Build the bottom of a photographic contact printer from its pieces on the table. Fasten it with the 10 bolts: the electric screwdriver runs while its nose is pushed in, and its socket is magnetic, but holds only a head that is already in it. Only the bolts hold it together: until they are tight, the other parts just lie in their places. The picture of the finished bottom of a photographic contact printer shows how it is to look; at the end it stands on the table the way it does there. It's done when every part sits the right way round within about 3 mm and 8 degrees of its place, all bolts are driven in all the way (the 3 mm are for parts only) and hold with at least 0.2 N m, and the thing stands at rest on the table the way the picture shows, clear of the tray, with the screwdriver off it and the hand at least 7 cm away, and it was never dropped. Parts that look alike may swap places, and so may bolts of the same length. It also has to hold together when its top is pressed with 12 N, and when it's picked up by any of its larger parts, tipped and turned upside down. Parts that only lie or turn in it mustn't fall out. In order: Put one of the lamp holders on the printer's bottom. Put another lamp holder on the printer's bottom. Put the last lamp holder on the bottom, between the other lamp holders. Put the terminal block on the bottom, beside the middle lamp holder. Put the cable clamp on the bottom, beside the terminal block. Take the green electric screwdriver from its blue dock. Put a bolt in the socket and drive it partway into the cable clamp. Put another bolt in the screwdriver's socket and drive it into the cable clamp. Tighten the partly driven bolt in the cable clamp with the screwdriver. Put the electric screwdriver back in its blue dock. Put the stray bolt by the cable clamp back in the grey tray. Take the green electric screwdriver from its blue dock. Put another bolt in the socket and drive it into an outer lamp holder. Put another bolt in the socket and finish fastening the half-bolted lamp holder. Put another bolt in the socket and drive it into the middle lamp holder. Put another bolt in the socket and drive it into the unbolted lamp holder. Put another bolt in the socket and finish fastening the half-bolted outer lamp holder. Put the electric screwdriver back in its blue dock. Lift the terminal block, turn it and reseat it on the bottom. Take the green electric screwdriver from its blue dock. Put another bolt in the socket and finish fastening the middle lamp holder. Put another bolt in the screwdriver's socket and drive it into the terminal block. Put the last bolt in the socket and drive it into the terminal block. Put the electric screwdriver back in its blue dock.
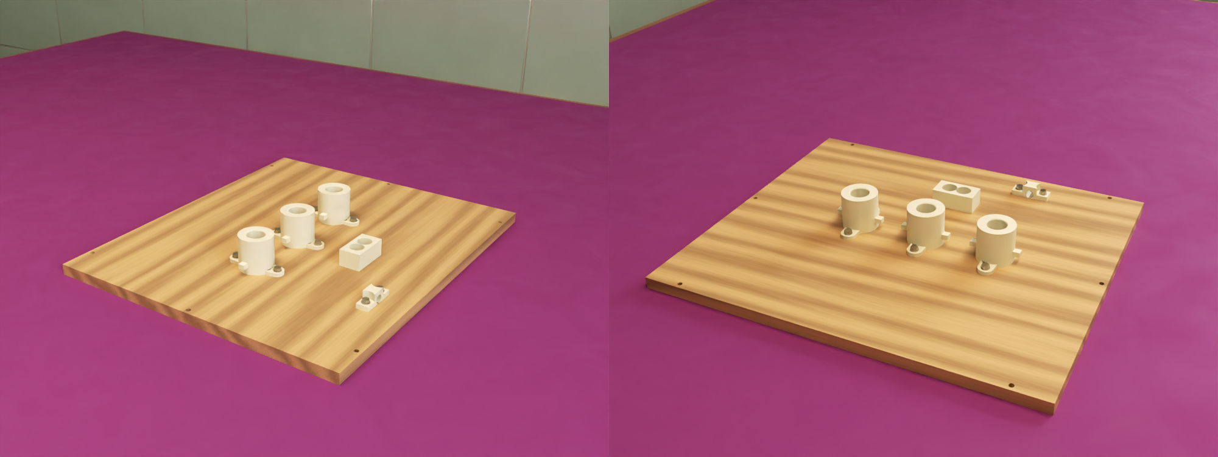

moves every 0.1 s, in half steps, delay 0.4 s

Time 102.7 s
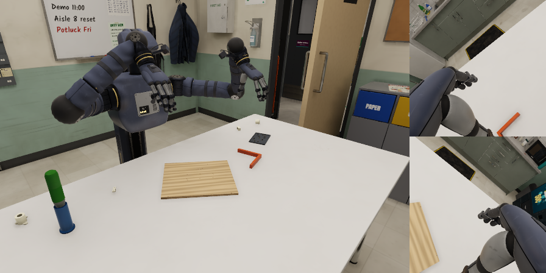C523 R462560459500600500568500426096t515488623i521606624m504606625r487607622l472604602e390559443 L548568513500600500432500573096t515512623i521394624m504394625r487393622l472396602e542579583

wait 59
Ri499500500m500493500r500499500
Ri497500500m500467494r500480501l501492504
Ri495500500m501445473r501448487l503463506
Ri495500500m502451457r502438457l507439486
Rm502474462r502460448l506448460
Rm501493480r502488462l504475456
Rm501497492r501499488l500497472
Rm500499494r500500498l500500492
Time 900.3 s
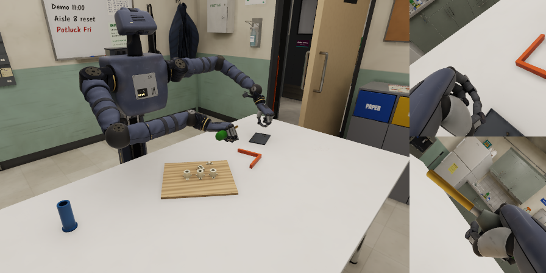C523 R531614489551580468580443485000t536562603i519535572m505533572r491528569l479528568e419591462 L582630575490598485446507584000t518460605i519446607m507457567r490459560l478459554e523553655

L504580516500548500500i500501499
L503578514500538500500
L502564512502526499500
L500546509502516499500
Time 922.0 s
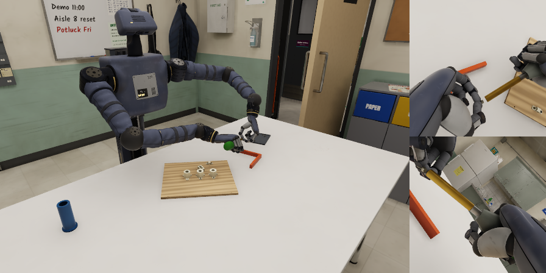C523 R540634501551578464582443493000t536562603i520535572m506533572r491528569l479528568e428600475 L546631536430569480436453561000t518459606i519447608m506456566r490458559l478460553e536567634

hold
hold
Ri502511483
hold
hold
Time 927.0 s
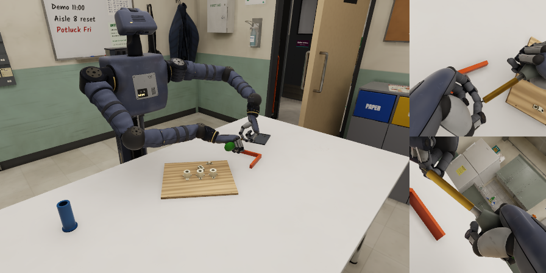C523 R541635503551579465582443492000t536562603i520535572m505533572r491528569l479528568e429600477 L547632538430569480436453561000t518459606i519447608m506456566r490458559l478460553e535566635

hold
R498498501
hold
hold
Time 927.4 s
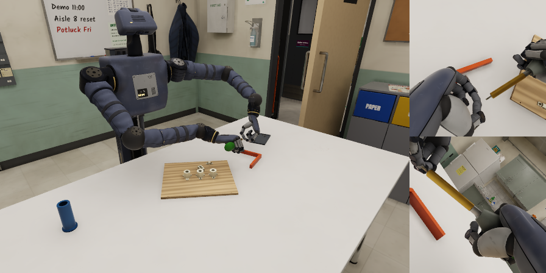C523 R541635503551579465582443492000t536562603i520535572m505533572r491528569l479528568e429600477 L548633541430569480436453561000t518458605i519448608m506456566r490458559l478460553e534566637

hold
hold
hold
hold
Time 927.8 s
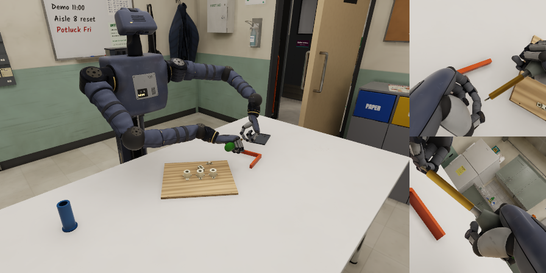C523 R541635503551579465582443492000t536562603i520535572m505533572r491528569l479528568e428601477 L548632540430569480436453561000t518458605i519448608m506456566r490458559l478460553e535566636

hold
hold
hold
hold
Ri501511483
hold
hold
Ri502511483
Rr499514482
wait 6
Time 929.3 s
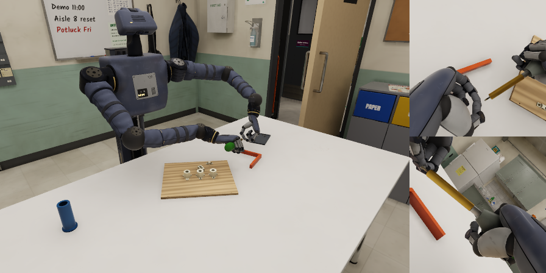C523 R541635503551579465582443492000t536562603i519535572m505533572r492528569l479528568e429600477 L548632540430569480436453561000t518458605i519448608m506456566r490458559l478460553e535566636

hold
Rr498514482
hold
hold
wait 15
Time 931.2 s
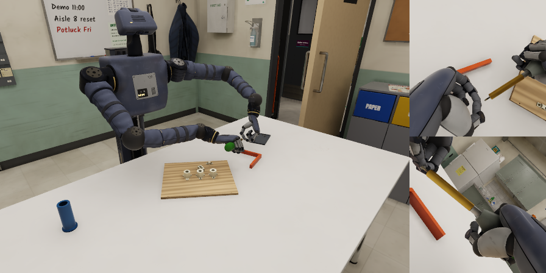C523 R541635503551579465582443492000t536562603i519535572m505533572r491528569l479528568e428600477 L548632540430569480436453561000t518458605i519448608m506456566r490458559l478460553e535566636

hold
hold
hold
Ri503511483
hold
hold
Ri502511483
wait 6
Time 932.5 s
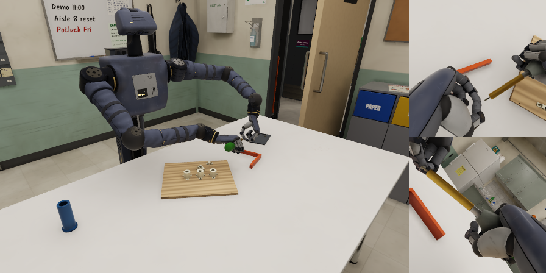C523 R541635503551579465582443492000t536562603i520535572m505533572r491528569l479528568e428600477 L548632540430569480436453561000t518458605i519448608m506456566r490458559l478460553e535566636

hold
hold
hold
Rl498513478
hold
hold
hold
hold
hold
Rl499513478
hold
hold
Ri501511483
hold
hold
Ri502511483
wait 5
Rr499514482
hold
R497496499
R494494492496500502500
R485488481492500502500 Lt500499500
R472480467483498507500 L499500503t500501500i500501499m500500502r500500501l501500502
R457468457472498510500 L497502504499504498500t500504501i500496500m500500505r500502503l500500503
R444456448457498513500r498514482e479454446 L492504493496510493500t500507501i499494500m500500504r500502504l500501503
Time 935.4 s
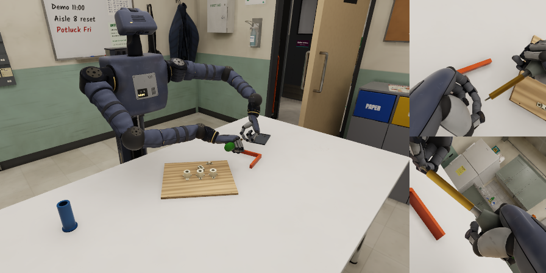C523 R540635502551578465582443492000t536562603i519535572m505533572r492528569l479528568e428600477 L548632540430569480436453561000t518458605i519448608m506456566r490458559l478460553e535566636

R435452444450498517500i502511483 L482504473494520485500r500502504
R430452444447500519500 L467504450491530478500t500505500i499496500m500500502r500500502l500500502
R429456447448500520500e475444452 L453504427489538474500t500502500m500500502r500500502l500500502
R428460452450500521500 L443506412487546471500m500500502
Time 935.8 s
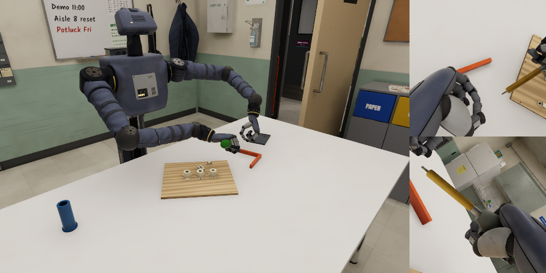C523 R533630494548574453584447502000t536562603i519535572m505533572r492528569l479528568e425597471 L548633541431569481437454562000t518460606i519445608m506457570r490460562l478460556e535566636

R427466455453502522500 L440508405485550467500m500500502r500499501l501501502
R427472459455502521500e472456467 L438508402484550465500m500500502r500499501
R428476461457502522500 L437506400484548465500
R430480464459504521500 L439504403484548465500e508518408
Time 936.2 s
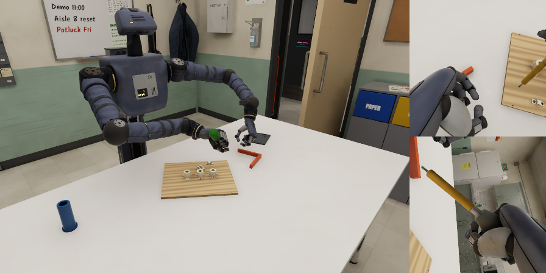C523 R519620482540556428590462521000t536562603i519535572m505533572r491528569l479528568e419587459 L540634529439579491448469579002t518466606i518440608m506457572r490460565l478460558e537569630

R429486467462504522500 L442506411487548466500
R430490469464504521500 L447504419487544471500
R432494472467504519500e476474483 L453506432489536474500
R444500479473504518500 L468504451491526482500
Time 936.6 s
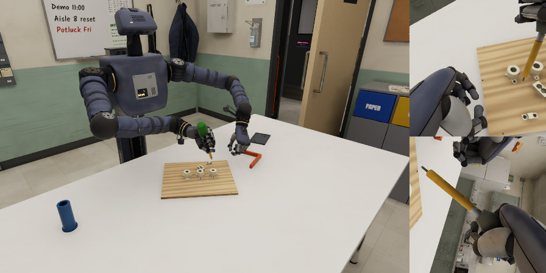C523 R503613473533535412594485529000t536562603i519535572m505533572r491528569l479528568e412577452 L528637508459591501475488596003t518466606i518440608m506457574r490460566l479461560e540576613

R457508486479504516500 L480502470494516489500
R471518492485504510500 L491500487497508495500
R484524499491502505500
R494524501
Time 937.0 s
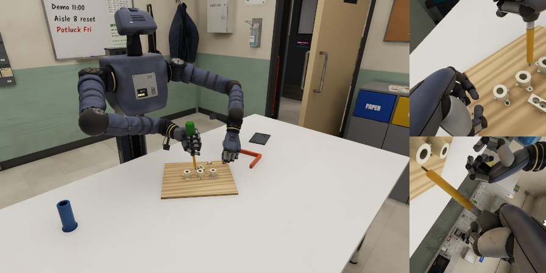C523 R488611466528515405596506529000t536562603i519535572m505533572r491528569l479528568e406572448 L518638492480598502504499600003t518466606i518440608m506457574r490460566l479461560e540579595

R497522504
R499516503
R501508502
R501504502
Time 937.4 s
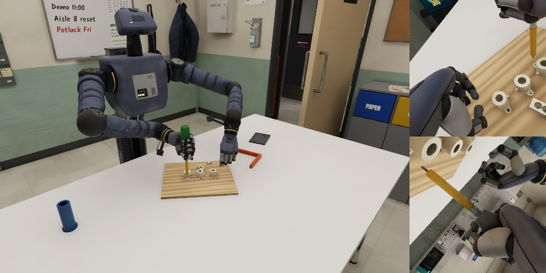C523 R483615465526507404595515526000t536562603i519535572m505533572r491528569l479528568e404572447 L517638489483599502510500600003t518466606i518440608m506457574r490460566l479461560e539580591

hold
hold
hold
hold
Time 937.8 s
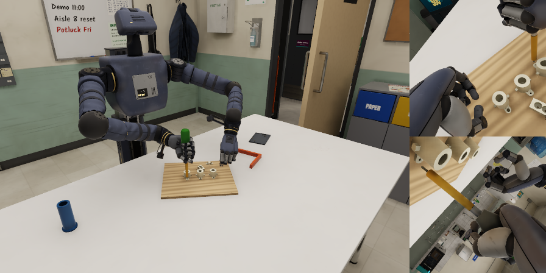C523 R483618465525507403595515526000t536562603i519535572m505533572r491528569l479528568e405575448 L517638489483599501510500600003t518466606i518440608m506457574r490460566l479461560e539580591

hold
hold
hold
hold
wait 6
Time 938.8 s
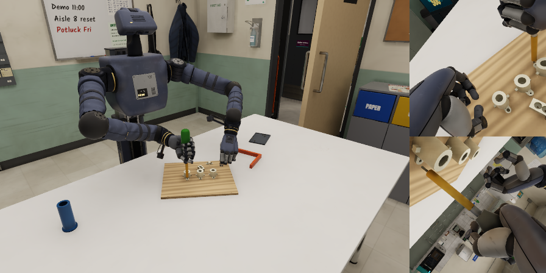C523 R483618465525507404595515526000t536562603i519535572m505533572r491528569l479528568e405575448 L517638489483599501510500600003t518466606i518440608m506457574r490460566l479461560e539580591

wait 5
Ri503511483
hold
hold
Ri502511483
hold
hold
R499498503503500501500
R499500507
R499502507503500501500
hold
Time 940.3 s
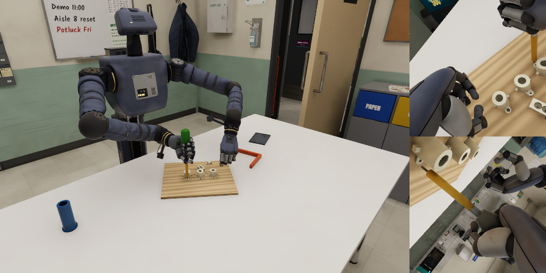C523 R483618465525507404595515526000t536562603i520535572m506533572r491528569l479528568e405575448 L517638489483599501510500600003t518466606i518440608m506457574r490460566l479461560e539580591

R500500500
R500500500
hold
R499502503
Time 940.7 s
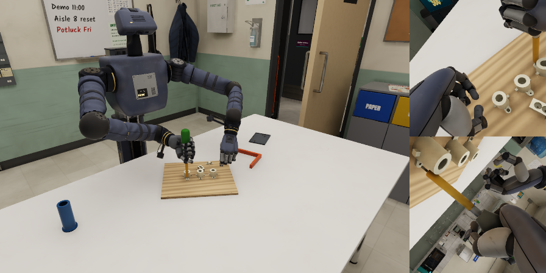C523 R483619466525508404595515526000t536562603i520535572m506533572r491528569l479528568e405576449 L517638489483599501510500600003t518466606i518440608m506457574r490460566l479461560e539580591

hold
R500502500
hold
R500500500
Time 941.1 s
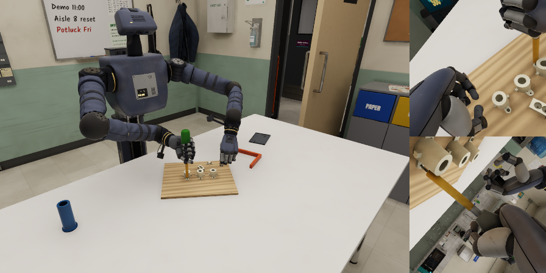C523 R483619466525508404595515526000t536562603i520535572m506533572r491528569l479528568e405576449 L517638489483599502510500600003t518466606i518440608m506457574r490460566l479461560e539580591

hold
hold
Ri501511483
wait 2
Ri502511483
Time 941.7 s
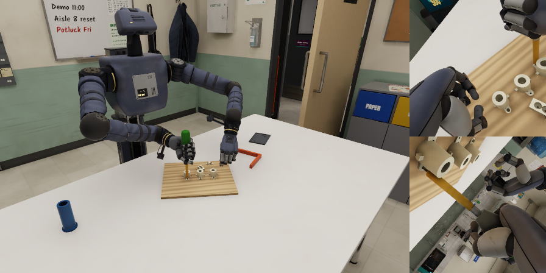C523 R483620466525508404595515526000t536562603i520535572m506533572r491528569l479528568e405577449 L517638489483599501510500600003t518466606i518440608m506457574r490460566l479461560e539580591

hold
Rl499513478
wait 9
R498500501
hold
Rr499514482
R501500502
R501502502
hold
R500500500
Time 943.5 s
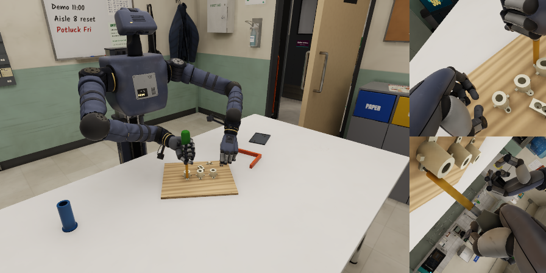C523 R483620466525508404595515526000t536562603i519535572m506533572r491528569l479528568e405577449 L517638489483599501510500600003t518466606i518440608m506457574r490460566l479461560e539580591

R500500500r498514482e502494499
R498502501
hold
R500502500
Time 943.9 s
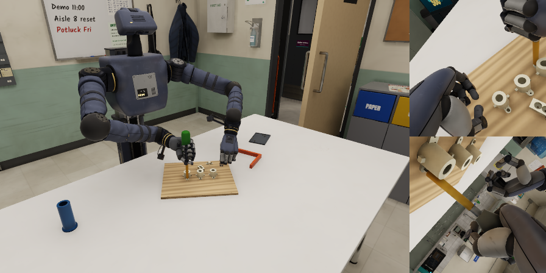C523 R483621466525508404595515526000t536562603i519535572m506533572r492528569l479528568e406577449 L517638489483599502510500600003t518466606i518440608m506457574r490460566l479461560e539580591

hold
hold
hold
hold
hold
